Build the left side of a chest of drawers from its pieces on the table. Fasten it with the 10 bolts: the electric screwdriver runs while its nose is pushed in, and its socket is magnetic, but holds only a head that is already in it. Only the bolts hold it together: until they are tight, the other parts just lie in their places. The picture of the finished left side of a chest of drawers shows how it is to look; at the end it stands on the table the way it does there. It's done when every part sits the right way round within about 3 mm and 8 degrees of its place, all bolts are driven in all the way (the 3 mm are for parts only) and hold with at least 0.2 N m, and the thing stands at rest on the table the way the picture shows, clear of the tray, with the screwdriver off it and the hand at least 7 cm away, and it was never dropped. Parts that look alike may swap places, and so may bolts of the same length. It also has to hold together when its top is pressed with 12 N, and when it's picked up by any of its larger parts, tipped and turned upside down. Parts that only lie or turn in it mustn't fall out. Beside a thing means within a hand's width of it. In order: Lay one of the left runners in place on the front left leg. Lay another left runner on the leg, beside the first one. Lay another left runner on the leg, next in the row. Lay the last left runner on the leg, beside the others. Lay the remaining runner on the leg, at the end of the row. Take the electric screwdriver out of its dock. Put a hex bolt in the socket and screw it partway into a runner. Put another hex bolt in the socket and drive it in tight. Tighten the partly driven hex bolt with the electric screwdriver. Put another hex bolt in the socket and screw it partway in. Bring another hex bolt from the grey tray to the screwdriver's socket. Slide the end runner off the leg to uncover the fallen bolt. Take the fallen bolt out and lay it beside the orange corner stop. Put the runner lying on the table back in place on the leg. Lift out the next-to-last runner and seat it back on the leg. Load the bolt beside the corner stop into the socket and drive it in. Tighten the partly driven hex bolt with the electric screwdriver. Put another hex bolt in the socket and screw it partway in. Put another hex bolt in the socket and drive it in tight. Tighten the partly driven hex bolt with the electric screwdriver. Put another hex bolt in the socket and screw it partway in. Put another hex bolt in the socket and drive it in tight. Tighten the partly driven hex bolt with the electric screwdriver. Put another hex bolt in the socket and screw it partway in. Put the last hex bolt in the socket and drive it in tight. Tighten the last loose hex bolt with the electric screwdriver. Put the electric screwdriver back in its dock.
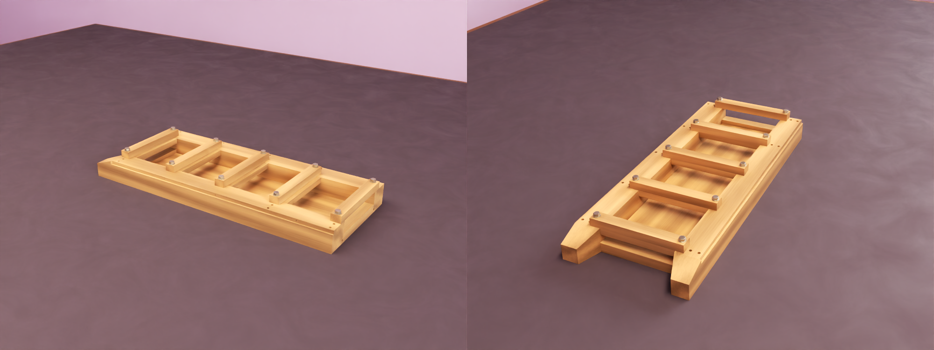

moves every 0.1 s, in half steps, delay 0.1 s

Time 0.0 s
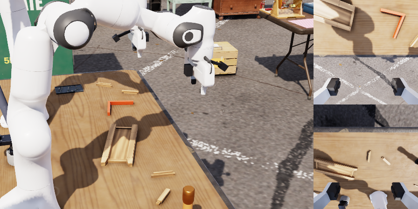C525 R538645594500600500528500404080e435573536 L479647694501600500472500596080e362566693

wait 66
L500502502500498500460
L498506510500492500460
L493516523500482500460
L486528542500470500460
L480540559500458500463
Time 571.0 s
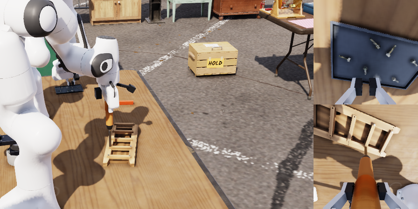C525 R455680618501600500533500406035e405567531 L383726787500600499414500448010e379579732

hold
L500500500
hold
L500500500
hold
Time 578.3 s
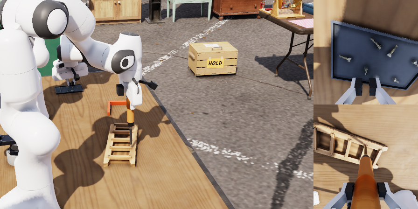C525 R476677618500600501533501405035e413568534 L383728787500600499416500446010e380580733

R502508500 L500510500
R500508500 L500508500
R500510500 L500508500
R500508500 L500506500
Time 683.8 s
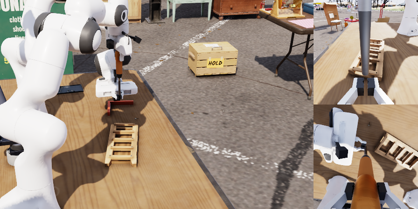C525 R459653689500600500550500413035e428589572 L459701691527513405404499472006e391587735

R514498448500496500500 L501504518512502492500
R509498465 L500504510
R502498488500500500500 L500502502e507494485
R500498498 L500500500502500500505e512494478
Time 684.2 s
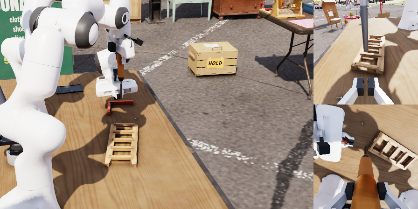C525 R462653681500600501551500414035e427584566 L458702694527517405404504473006e391586733

R510496471500496500500 L505504505514502492500
R520496430500494500500 L510512510527506485500
R529496404502494500500 L519518508541510477500
R528498399500492500500 L524522503550514473500
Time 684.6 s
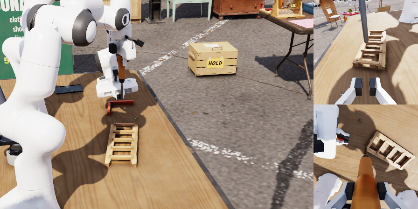C525 R465653671501600501554501416035e424577557 L460703696526528408404515477011e391583727

R525500411498492500500 L523522498552518471500
R521500425498494500500 L523522498552522473500
R517500442498496500500 L524522501554524476500
R512500461 L526522501553526478500
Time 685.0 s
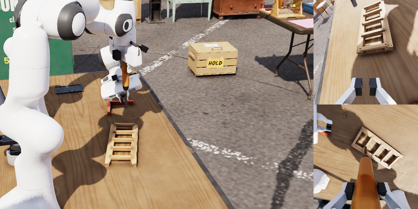C525 R470653653501600501559501419035e420571546 L465708696522556420408539502011e392580719

R506500481 L524520501553530480500
R501498494500498500500 L522522500550532481500
L524522501550534483500
R500498500500500500500 L524524501549536487500
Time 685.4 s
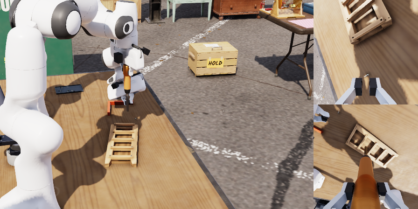C525 R471653649501600501560501420035e419571545 L470713696516579441419545538011e395579713

L524522501549538489500
L522522502548540493500
L524520503548542495500
L524520503545542499500
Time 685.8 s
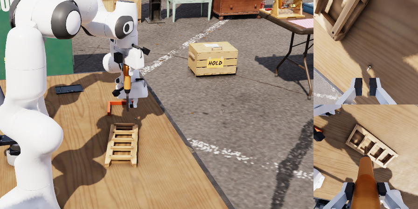C525 R471653649501600501559500419035e419571545 L475717697508594468439530573011e400581706

L522524502541540500500
L518528501536534503500
L512530500526524503500
L506532501516516503500
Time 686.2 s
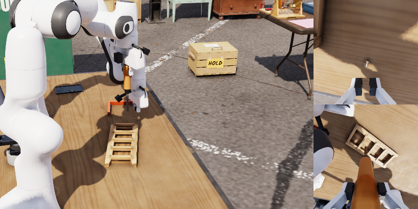C525 R471653649501600501559500420035e419571545 L480722697501600494462506592011e406585697

L502528502510508502500
L502520498
L502510498
L500504500
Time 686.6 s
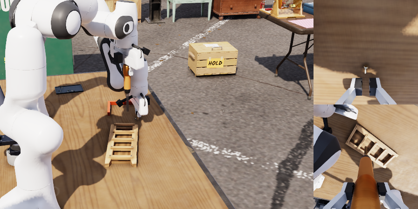C525 R471653649501600501559500419035e419571545 L481727697500600499467500594011e410588695

hold
hold
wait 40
L500500500500502500500
L500504500500504500500
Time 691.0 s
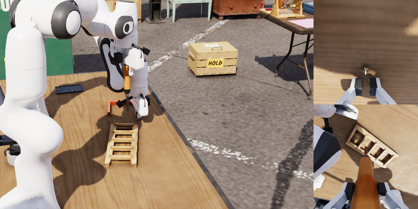C525 R471653649501600501559500420035e419571545 L481727697500600500468501595011e410588696

L498510500500508500500
L498514500502508500500
L500510500
L500508498500502500500
